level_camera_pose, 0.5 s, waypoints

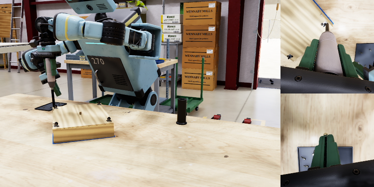R -428 325 1428, 40 91 -6, -20 2 -98, 2. L -401 188 1251, 3 100 -4, -78 5 62, 34. Base. Camera 1168, 0 22 97, 100 1 0
R393581607540591494480502402002 L400547563503600496422505562034 B500500500

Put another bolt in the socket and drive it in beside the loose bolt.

R399576598570571490485501401000 L400548563503600496422505562001
